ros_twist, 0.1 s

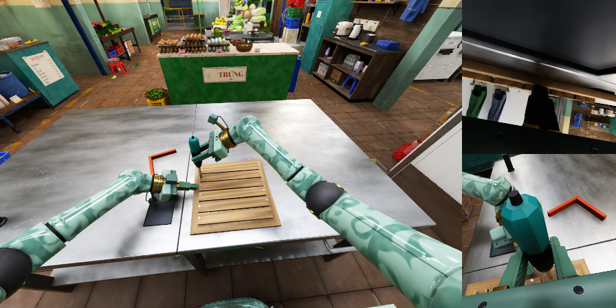R 572 78 161, 3 86 -51, 100 -4 0, 32. L 525 107 30, 15 -85 -50, 99 17 0, 0. Base. Head -6 45. Camera 168 -9 561, 70 -7 -71, -10 -100 0

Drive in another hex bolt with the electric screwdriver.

right_twist: {linear: {x: -0.001, y: 0.001, z: 0.022}, angular: {x: 0.00, y: 0.00, z: 0.00}}
right_gripper: {position: 0.024}
left_twist: {linear: {x: 0.000, y: 0.000, z: 0.000}, angular: {x: 0.00, y: 0.00, z: 0.00}}
left_gripper: {position: 0.000}
cmd_vel: {linear: {x: 0.000, y: 0.000}, angular: {z: 0.00}}
head: {pan: 0.00, tilt: 0.00}
